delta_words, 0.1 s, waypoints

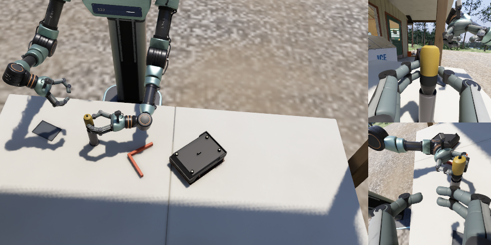R -417 1182 973, 82 57 4, -11 22 -97, 24, tips 0 -21 129, 12 20 130, -12 20 131. L -320 1244 881, -99 -9 -14, -14 -1 99, 31, tips 0 23 144, 12 -25 146, -12 -25 146. Base. Camera 2164, 6 81 59, 100 -7 0

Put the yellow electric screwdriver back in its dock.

R right 0 tipaway 0 close 1t500500500i500500500m500500500 L right 0 tipaway 0 open 6t500504500i500496500m500496500 B500500500
